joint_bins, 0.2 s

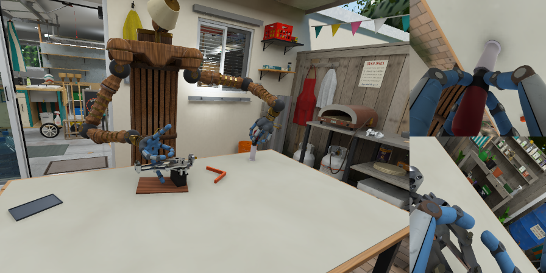R joints 94 30 -126 121 -2 -20 116, 660 -37 173, 84 53 -12, 53 -85 0, 22, tips 0 -20 163, 146 0 158, 0 21 163, -146 0 158. L joints 91 86 -105 96 99 -95 -143, 417 628 153, -35 -22 -91, 77 48 -42, 34, tips 0 27 177, 25 0 177, 0 -26 177, -25 1 177. Torso joints 345. Base. Camera 1549 -221 540, -89 36 -27, 36 93 7

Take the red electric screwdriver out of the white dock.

128 128 128 128 128 128 128 28 128 128 128 128 128 128 128 128 128 128 128 128 128 128 128 128 128 128 128 25 129 127 127 128 129 129 128 128 128 126 129 130 128 128 128 128
